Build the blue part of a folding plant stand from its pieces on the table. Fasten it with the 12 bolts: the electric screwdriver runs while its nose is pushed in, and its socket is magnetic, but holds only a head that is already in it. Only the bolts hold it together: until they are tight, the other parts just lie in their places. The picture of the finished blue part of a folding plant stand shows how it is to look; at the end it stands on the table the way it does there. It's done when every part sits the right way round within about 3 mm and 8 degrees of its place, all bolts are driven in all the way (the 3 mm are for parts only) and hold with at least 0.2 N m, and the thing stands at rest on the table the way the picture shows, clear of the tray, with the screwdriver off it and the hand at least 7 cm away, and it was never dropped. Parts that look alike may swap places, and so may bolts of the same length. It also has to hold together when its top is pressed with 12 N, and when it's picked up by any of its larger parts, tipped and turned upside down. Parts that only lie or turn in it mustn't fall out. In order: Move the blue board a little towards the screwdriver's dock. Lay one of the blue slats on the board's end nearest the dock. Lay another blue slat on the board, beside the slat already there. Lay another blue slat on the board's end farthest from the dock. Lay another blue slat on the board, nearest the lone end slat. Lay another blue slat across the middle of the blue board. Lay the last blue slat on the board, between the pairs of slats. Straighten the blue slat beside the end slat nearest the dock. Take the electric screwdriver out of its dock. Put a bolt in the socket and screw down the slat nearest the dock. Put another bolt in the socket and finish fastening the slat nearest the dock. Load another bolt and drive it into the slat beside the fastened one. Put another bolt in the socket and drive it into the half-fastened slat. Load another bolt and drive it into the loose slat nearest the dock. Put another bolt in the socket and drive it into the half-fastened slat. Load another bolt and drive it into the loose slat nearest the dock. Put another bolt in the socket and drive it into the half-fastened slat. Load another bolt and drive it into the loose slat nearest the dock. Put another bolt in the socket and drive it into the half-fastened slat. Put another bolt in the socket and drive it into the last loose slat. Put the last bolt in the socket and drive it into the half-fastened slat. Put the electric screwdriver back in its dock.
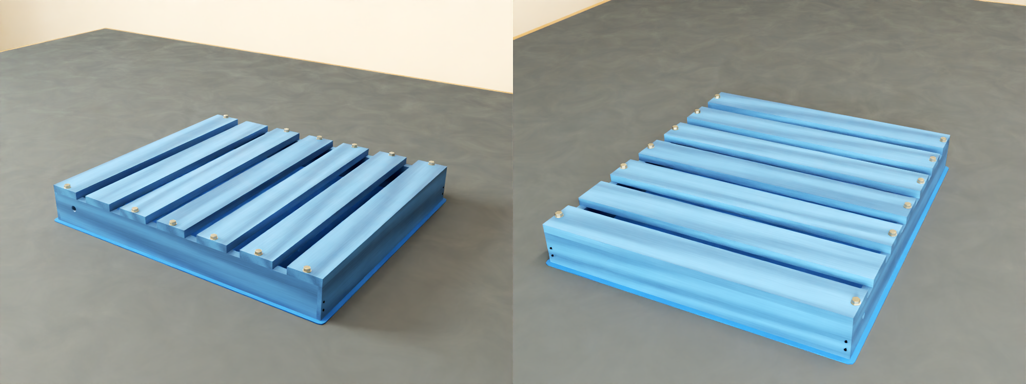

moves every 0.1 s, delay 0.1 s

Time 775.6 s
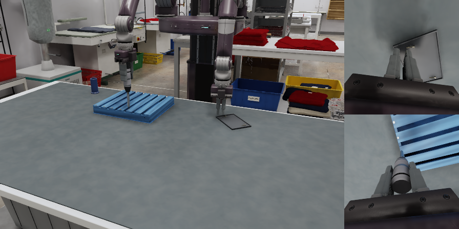C523 R449586557499600500548500588033e467481605 L554627557501600499598499479012e559502575

hold
hold
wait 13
R500499501
R500500500
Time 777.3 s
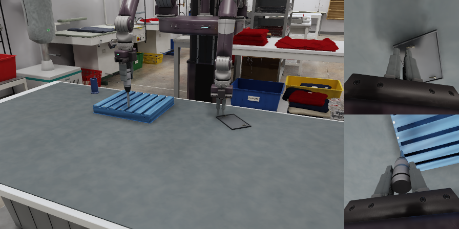C523 R449586557499600500548500588033e467481605 L554627557501600499598499479012e559502575

R500500499
R500500500
R501500501499500500500
hold
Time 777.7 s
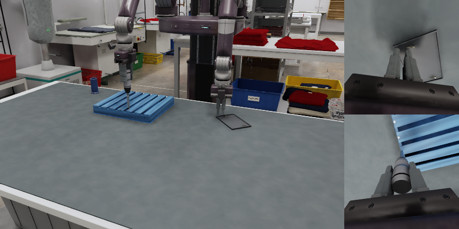C523 R449587556499600500548501588033e467482605 L554627557501600499598499479012e559502575

hold
R500497502
R501498503
R501499503
